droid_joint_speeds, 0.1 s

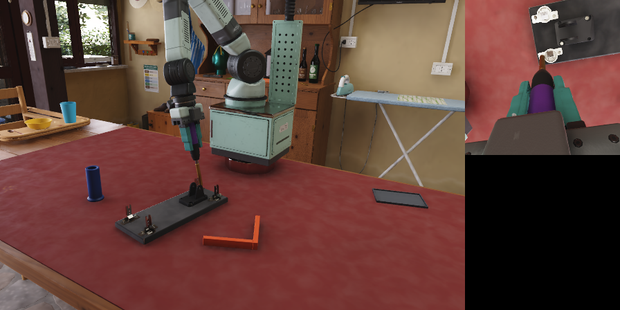R joints 40 33 34 138 -22 16 -71, 312 -40 918, 0 21 -98, 99 -15 -3, 30. Camera 1125 572 1240, -82 -47 -33, -51 86 2

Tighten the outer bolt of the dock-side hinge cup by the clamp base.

[0.05, 0.09, 0.04, -0.06, 0.01, 0.08, -0.04, 1.00]
